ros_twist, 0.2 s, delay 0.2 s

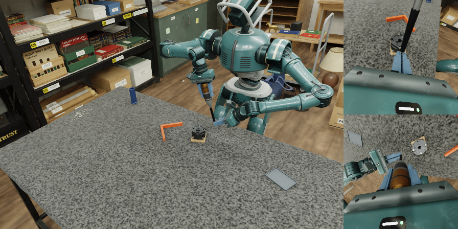R 450 23 1040, -3 25 -97, 20 -95 -26, 38. L 438 74 880, 17 -79 -58, -98 -21 -1, 3. Base. Camera 1412 636 1671, -63 -56 -54, -63 78 -7

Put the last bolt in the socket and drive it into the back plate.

right_twist: {linear: {x: 0.000, y: 0.000, z: 0.002}, angular: {x: 0.08, y: -0.33, z: 1.25}}
right_gripper: {position: 0.000}
left_twist: {linear: {x: 0.002, y: 0.000, z: 0.004}, angular: {x: 0.15, y: 0.03, z: 0.00}}
left_gripper: {position: 0.000}
cmd_vel: {linear: {x: 0.000, y: 0.000}, angular: {z: 0.00}}
